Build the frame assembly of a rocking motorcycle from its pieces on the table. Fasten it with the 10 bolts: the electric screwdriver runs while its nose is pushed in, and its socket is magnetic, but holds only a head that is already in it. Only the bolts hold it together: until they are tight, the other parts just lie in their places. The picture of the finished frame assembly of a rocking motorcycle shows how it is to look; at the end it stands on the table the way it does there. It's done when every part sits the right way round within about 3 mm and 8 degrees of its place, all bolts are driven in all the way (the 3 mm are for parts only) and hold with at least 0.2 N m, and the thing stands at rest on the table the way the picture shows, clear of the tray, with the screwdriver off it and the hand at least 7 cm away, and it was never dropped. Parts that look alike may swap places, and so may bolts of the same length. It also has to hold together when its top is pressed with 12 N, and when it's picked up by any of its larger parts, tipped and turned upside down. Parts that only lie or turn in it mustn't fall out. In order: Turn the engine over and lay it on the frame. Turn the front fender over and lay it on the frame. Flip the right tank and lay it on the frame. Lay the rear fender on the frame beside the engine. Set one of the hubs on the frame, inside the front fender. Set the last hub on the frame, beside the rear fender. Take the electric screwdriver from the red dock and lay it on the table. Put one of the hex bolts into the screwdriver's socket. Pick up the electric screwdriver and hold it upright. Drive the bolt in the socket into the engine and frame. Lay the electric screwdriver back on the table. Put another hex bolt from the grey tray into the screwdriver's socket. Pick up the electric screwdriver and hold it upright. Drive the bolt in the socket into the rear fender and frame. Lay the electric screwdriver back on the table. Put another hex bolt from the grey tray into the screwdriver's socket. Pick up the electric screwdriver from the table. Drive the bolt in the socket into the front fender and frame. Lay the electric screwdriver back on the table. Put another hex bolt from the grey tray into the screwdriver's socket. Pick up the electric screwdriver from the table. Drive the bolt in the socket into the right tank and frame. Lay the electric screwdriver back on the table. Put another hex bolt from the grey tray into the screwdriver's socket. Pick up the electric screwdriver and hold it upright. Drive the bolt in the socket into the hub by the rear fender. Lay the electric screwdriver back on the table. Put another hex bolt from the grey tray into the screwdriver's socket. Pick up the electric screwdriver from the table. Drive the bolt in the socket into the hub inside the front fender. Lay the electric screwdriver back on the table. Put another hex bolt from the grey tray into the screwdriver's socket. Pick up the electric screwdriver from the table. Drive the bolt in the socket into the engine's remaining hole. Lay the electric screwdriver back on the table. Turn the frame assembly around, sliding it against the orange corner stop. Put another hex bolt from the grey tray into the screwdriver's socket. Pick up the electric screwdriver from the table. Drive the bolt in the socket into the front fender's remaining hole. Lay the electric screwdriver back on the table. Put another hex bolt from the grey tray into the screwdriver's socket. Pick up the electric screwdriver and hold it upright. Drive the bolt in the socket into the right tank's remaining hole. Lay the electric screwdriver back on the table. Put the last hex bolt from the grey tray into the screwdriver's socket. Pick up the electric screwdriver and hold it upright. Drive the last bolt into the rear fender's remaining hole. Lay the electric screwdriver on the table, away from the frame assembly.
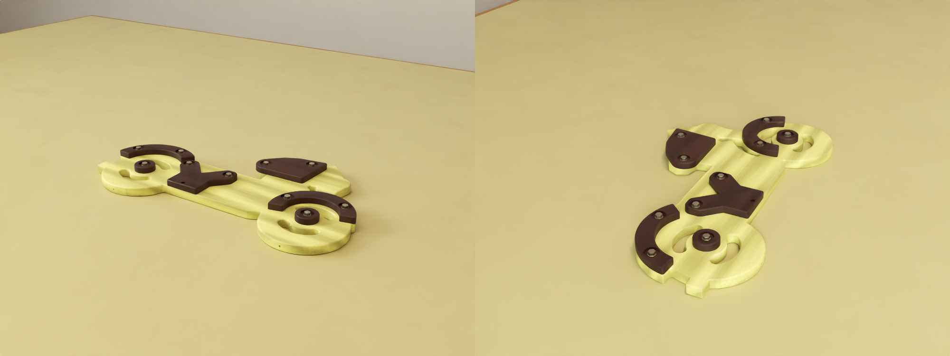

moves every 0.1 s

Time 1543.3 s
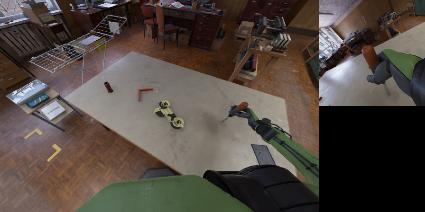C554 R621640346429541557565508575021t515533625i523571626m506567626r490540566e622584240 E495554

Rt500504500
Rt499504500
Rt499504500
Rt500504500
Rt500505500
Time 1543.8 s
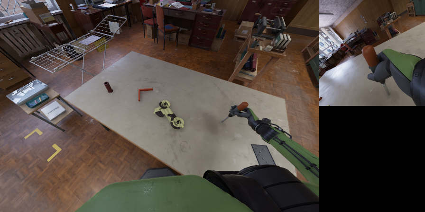C554 R621640346429541557565508575015t515539625i523571626m506567626r490540566e622584240 E495554

Rt500501499i500498499m500498499
Rt501508496i500494499m500494498r500500499
Rt502518491i499489497m499489496r500500497
Rt503525487i499486496m499486494
Rt502522489i499489497m499487494r500500497
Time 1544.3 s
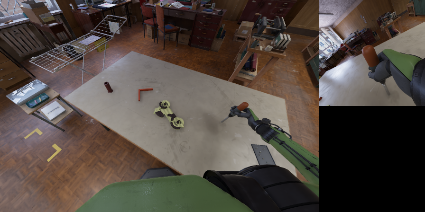C554 R621640346429541557565508575003t516546622i523564623m506564625r490541563e622584240 E495554

R500497499500500500500i499493499r500500497
R500493499500498500500r500500497
R499490499500496500500r500500497
R500488500500495500500r500501497
R500491500
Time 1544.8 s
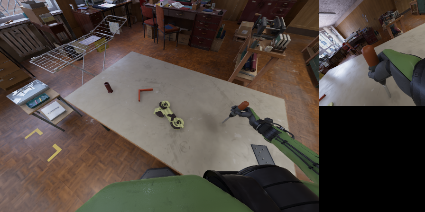C554 R621638346426540554562508578002t517546622i523563624m506562624r490542560e623582241 E495554

R500495500m500491496r500501497
Rt500521490
hold
R500499500500500499500
hold
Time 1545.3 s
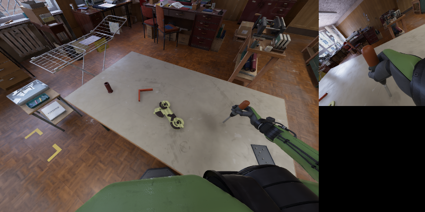C554 R621637346426540553561509579002t516546622i523563624m506561624r490544558e623581241 E495554

hold
hold
Rt500521490
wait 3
Ri500493498
Rt499521490
hold
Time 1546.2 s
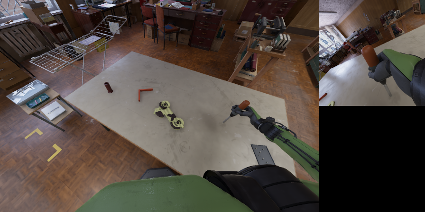C554 R621637346426540553561508579002t516545622i523562623m507561624r490544558e623581241 E495554

Ri499495499
hold
hold
hold
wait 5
Ri500494499
